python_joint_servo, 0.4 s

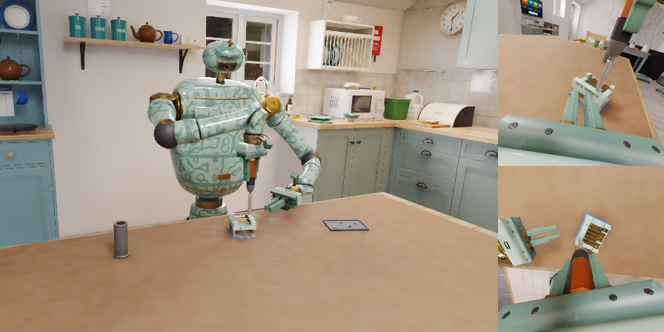R joints 88 19 -74 100 130 -131 107, 464 -53 194, -2 -2 -100, 33 -94 1, 29. L joints 36 37 -55 98 123 -28 110, 487 20 78, 31 -93 -20, -95 -32 0, 11. Torso joints 278. Base. Camera 1618 -724 549, -84 49 -23, 49 87 4
right.servo_j([1.538, 0.339, -1.298, 1.738, 2.267, -2.292, 1.862])
right.gripper.move(0.029)
left.servo_j([0.637, 0.643, -0.967, 1.706, 2.143, -0.494, 1.928])
left.gripper.move(0.011)
torso.move(0.278)
base.move(0.000, 0.000, 0.000)

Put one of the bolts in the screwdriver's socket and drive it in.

right.servo_j([1.528, 0.343, -1.297, 1.740, 2.259, -2.288, 1.857])
right.gripper.move(0.019)
left.servo_j([0.705, 0.577, -1.068, 1.685, 2.021, -0.399, 2.008])
left.gripper.move(0.003)
